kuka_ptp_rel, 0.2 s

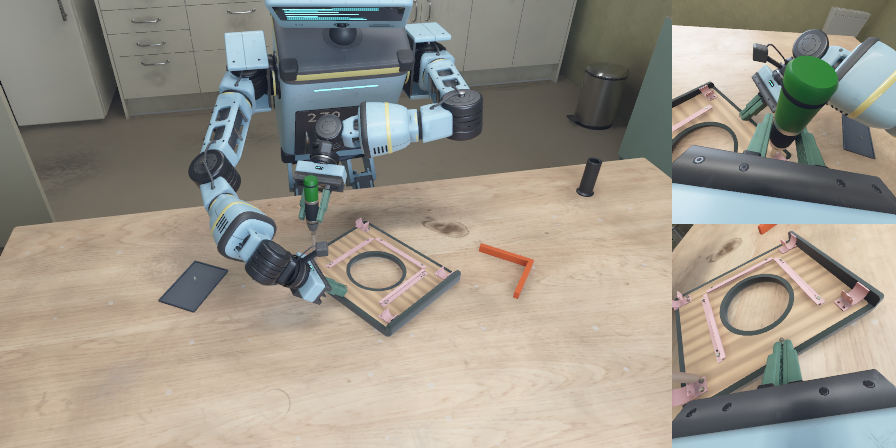R joints 97 23 -68 49 114 -79 93, 625 -106 35, -17 73 -66, 97 22 0, 2. L joints 121 1 -97 105 -149 77 -90, 517 -149 170, 75 -35 -55, -43 -90 -1, 31. Torso joints 356. Base. Camera 1480 -265 876, -79 14 -60, 18 98 -1

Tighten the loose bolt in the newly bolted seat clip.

R: PTP_REL {A1 -0.01, A2 0.04, A3 0.00, A4 0.07, A5 0.00, A6 0.01, A7 0.02}
R: GRIP(0.1)
L: PTP_REL {A1 0.14, A2 -0.46, A3 0.20, A4 -1.10, A5 0.35, A6 -0.48, A7 -0.49}
L: GRIP(0.0)
